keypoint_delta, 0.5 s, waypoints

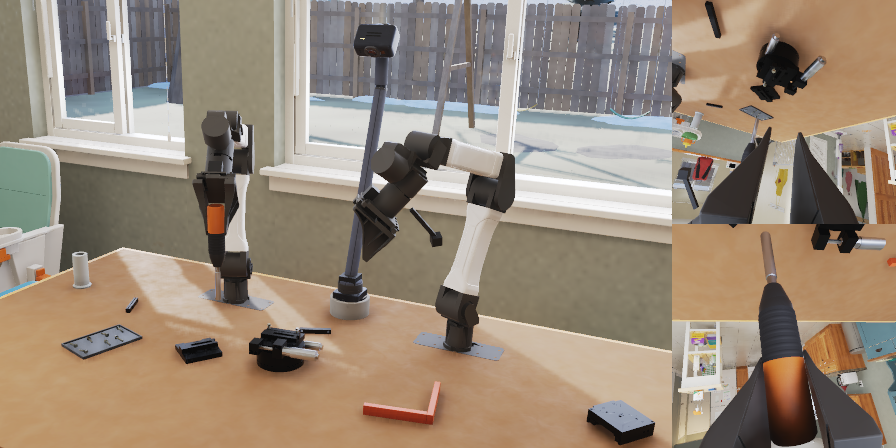R -243 443 1457, 1 71 -71, 100 0 2, 36. L 75 470 1394, -65 76 3, -3 1 -100, 24. Camera 728, 1 28 96, 100 -2 0

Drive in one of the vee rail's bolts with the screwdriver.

R609507465578500496550500531 L500500500500500500500500500
